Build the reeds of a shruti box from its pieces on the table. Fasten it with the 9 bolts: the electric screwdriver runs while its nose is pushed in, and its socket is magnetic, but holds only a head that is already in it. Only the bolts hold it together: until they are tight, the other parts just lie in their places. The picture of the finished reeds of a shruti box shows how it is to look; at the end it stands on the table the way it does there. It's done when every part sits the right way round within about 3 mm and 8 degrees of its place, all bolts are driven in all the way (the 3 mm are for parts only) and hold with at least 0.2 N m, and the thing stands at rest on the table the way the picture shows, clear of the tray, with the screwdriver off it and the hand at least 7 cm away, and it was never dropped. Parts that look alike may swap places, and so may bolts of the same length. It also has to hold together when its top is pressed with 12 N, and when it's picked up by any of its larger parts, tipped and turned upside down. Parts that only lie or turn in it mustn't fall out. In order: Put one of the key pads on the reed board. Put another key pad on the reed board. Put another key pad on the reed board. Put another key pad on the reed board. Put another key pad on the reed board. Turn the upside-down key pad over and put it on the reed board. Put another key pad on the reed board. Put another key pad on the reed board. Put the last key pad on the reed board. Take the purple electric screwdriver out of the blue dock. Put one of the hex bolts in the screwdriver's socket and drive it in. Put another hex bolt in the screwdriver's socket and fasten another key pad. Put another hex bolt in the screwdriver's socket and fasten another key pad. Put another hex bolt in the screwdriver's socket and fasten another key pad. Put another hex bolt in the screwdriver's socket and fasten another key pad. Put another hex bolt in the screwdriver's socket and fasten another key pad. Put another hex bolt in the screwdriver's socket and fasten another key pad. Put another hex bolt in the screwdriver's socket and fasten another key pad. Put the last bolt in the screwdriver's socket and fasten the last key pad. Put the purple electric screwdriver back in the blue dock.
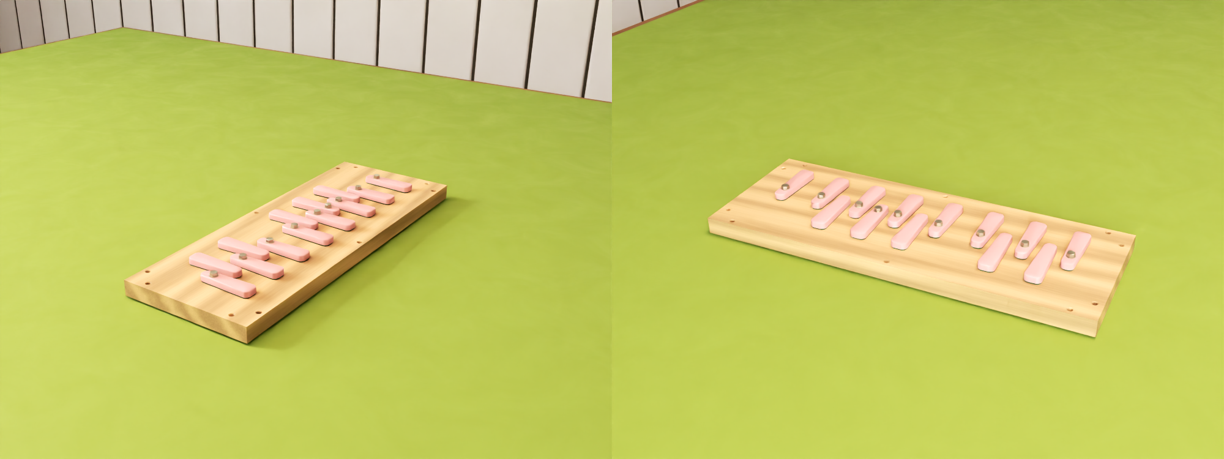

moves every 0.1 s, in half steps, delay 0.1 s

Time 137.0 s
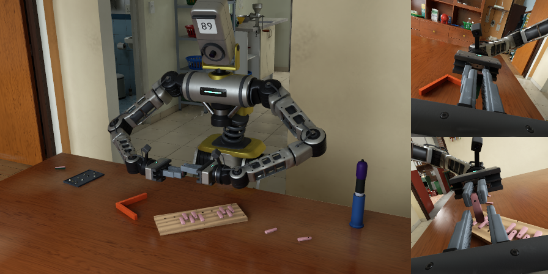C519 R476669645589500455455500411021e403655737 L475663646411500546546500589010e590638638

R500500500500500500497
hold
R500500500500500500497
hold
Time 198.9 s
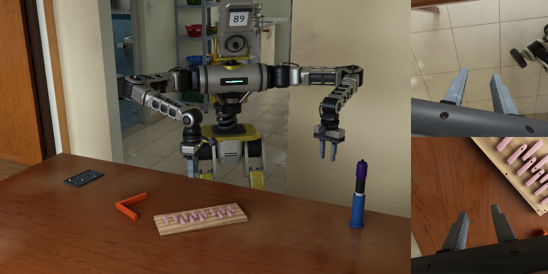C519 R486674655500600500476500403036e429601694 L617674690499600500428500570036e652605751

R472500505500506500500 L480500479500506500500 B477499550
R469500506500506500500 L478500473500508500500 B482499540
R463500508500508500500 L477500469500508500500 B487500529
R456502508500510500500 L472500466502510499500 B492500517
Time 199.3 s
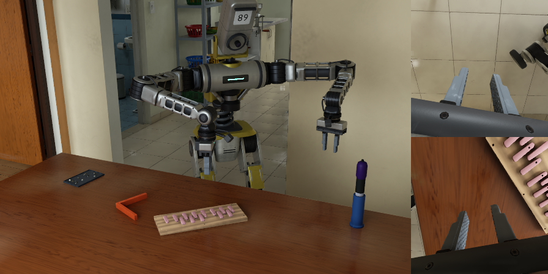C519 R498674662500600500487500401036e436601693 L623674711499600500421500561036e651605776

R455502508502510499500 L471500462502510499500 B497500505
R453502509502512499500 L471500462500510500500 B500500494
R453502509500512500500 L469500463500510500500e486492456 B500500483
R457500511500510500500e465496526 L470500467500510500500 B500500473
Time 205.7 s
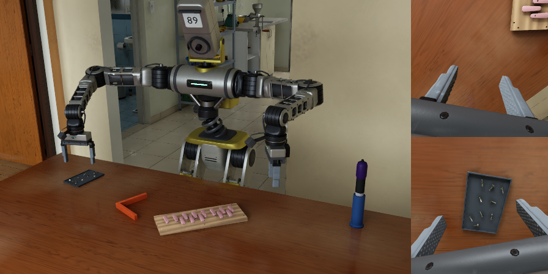C519 R363682710500600500402500521110e372606779 L553657600499600500497500600066e590601662

Re499494498 L598470486
L600470494499502498500e522504519
Re499490498 L599468498499504498500
L601476506e522506519
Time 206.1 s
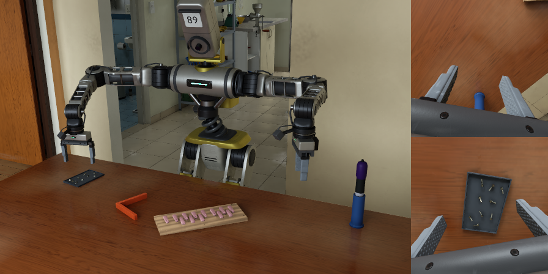C519 R363682710500600499402500521110e372606779 L574650597499600500498500600066e595599666

L596472510500502500500
L598478519
L597474522500502500500
L597476530
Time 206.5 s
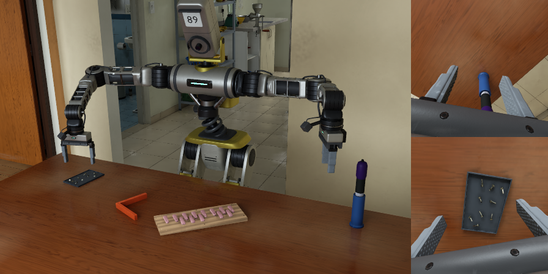C519 R363683710500600500402500521110e372606778 L595645599499600501500499600066e599599670

L596476534499502498500
L592478535499502498500
L579480533
L556486524
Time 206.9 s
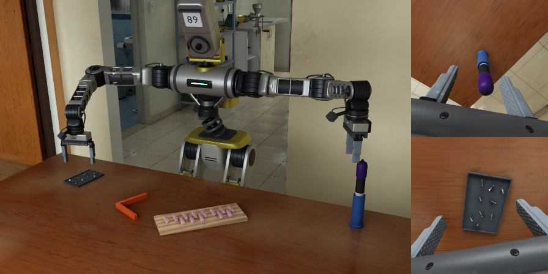C519 R363682710500600500402500521110e372606778 L616639606499600500502500600066e604600675

L533492516
L512496507500502500500
L502500501
hold
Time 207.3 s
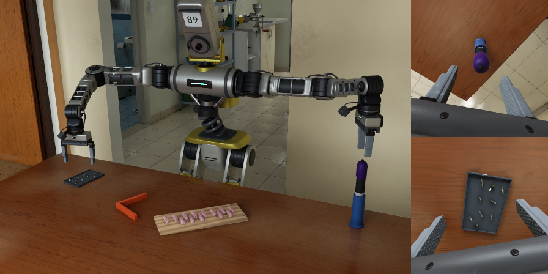C519 R363682710500600500402500521110e372606778 L624637610499600500502500600066e605600677

hold
hold
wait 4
L501506502
L501516502
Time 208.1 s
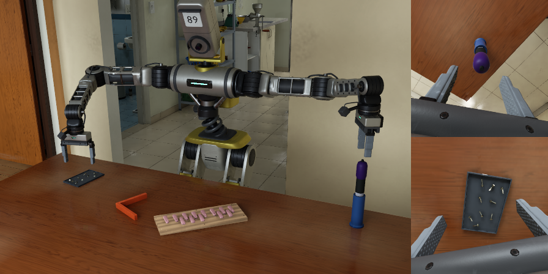C519 R363682710500600500402500521110e372606778 L624638610499600500503500600066e605600677

L501534504
L501548504
L501558504
L501562502
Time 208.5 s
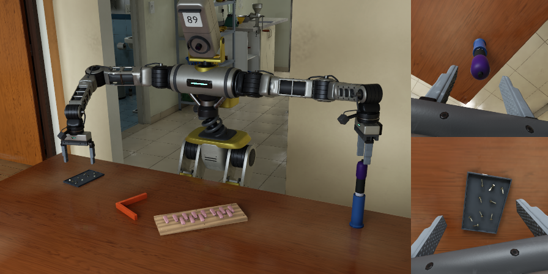C519 R363682710500600500402500521110e372606778 L624646610499600500503500600066e607602679

L500562500
L500562500
L500552500
L500540500
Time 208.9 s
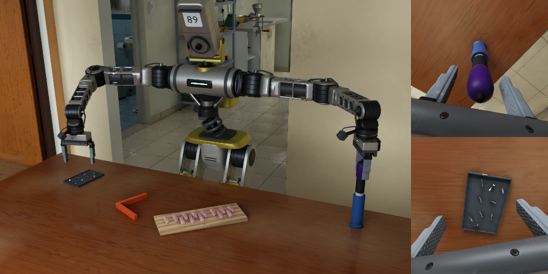C519 R363682710500600500402500521110e372606778 L624659611499600500503500600066e608605681

L500530500
L500522500
L500514500
L500510500
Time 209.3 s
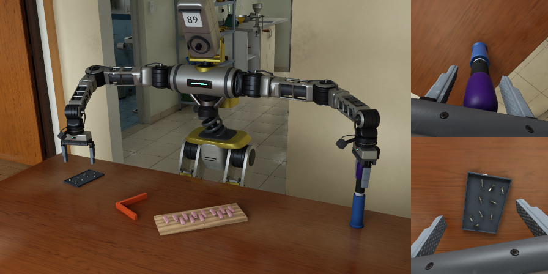C519 R363682710500600500402500521110e372606778 L624665611499600500503500600066e608606681

hold
hold
L500504500502500499460
L500504500502500499460
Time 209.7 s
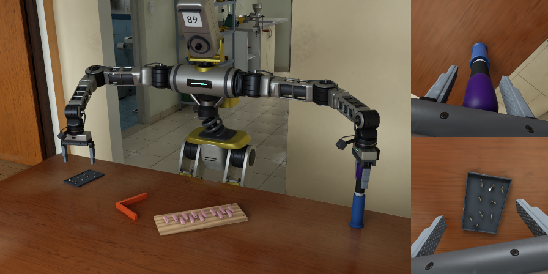C519 R363682710500600500402500521110e372605778 L624665611499600500503500600066e608606681

L500504500500500500460
L502506499500500500490
L502506499500500500490
L502506499500500500490
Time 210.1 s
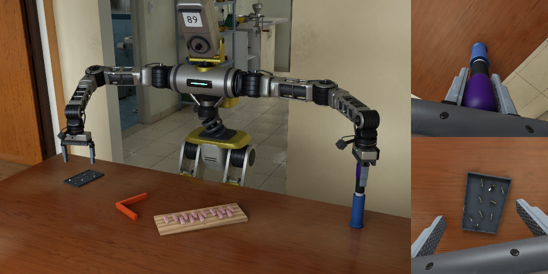C519 R363682710500600500402500521110e372606778 L624665611499600500503500600035e608606680

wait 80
R505504503500500500460
R511512510500498500460
R518524520500496500460
R529538532500492500460
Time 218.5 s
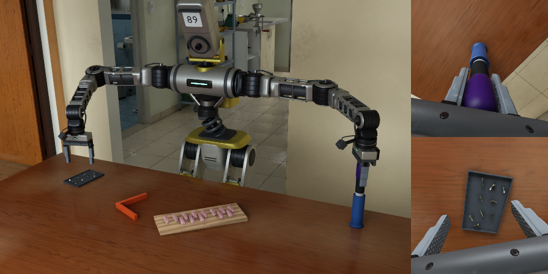C519 R364684711500600499402500520080e372606779 L624665611499600500503500600035e608606680

R538550542500490500460
R541554545500490500460
R535546538500490500478
R526534526
